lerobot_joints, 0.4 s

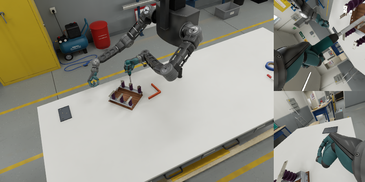R joints 37 19 -20 49 80 -47 2, 700 -190 120, 1 81 -58, 99 -8 -10, 0, tips 18 39 106, 20 50 107, 7 44 70, -10 41 62. L joints 65 16 -105 113 -26 -104 11, 489 4 301, 79 61 -5, -61 79 2, 0, tips 36 -63 103, 19 -36 71, 5 -34 70, -10 -32 63. Torso joints 427. Base. Camera 1076 1100 1340, -36 -60 -71, -81 58 -8
{"right_j1.pos": 36.8, "right_j2.pos": 18.9, "right_j3.pos": -19.7, "right_j4.pos": 49.0, "right_j5.pos": 80.4, "right_j6.pos": -46.5, "right_j7.pos": 1.9, "right_grip.pos": 0, "right_thumb_x.pos": 17.9, "right_thumb_y.pos": 38.9, "right_thumb_z.pos": 105.7, "right_index_x.pos": 20.1, "right_index_y.pos": 49.9, "right_index_z.pos": 107.4, "right_middle_x.pos": 6.7, "right_middle_y.pos": 43.7, "right_middle_z.pos": 69.7, "right_ring_x.pos": -9.8, "right_ring_y.pos": 40.6, "right_ring_z.pos": 62.2, "left_j1.pos": 65.0, "left_j2.pos": 15.8, "left_j3.pos": -105.0, "left_j4.pos": 113.4, "left_j5.pos": -26.0, "left_j6.pos": -103.7, "left_j7.pos": 10.7, "left_grip.pos": 0, "left_thumb_x.pos": 35.8, "left_thumb_y.pos": -63.2, "left_thumb_z.pos": 103.1, "left_index_x.pos": 19.4, "left_index_y.pos": -35.6, "left_index_z.pos": 70.7, "left_middle_x.pos": 5.0, "left_middle_y.pos": -34.1, "left_middle_z.pos": 70.1, "left_ring_x.pos": -9.5, "left_ring_y.pos": -31.8, "left_ring_z.pos": 63.5, "t1.pos": 427.3, "forward.pos": 0.0, "left.pos": 0.0, "turn_left.pos": 0.0}

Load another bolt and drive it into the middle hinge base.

{"right_j1.pos": 36.8, "right_j2.pos": 18.9, "right_j3.pos": -19.7, "right_j4.pos": 48.9, "right_j5.pos": 80.4, "right_j6.pos": -46.5, "right_j7.pos": 1.8, "right_grip.pos": 0, "right_thumb_x.pos": 17.7, "right_thumb_y.pos": 39.7, "right_thumb_z.pos": 105.2, "right_index_x.pos": 19.8, "right_index_y.pos": 48.9, "right_index_z.pos": 106.8, "right_middle_x.pos": 6.7, "right_middle_y.pos": 43.7, "right_middle_z.pos": 69.8, "right_ring_x.pos": -9.8, "right_ring_y.pos": 40.5, "right_ring_z.pos": 62.2, "left_j1.pos": 64.8, "left_j2.pos": 16.1, "left_j3.pos": -104.8, "left_j4.pos": 113.4, "left_j5.pos": -25.9, "left_j6.pos": -103.3, "left_j7.pos": 10.9, "left_grip.pos": 0, "left_thumb_x.pos": 34.6, "left_thumb_y.pos": -65.4, "left_thumb_z.pos": 102.0, "left_index_x.pos": 20.8, "left_index_y.pos": -44.6, "left_index_z.pos": 56.6, "left_middle_x.pos": 4.5, "left_middle_y.pos": -45.3, "left_middle_z.pos": 56.3, "left_ring_x.pos": -10.0, "left_ring_y.pos": -41.8, "left_ring_z.pos": 54.5, "t1.pos": 427.4, "forward.pos": -0.1, "left.pos": 0.0, "turn_left.pos": 0.0}
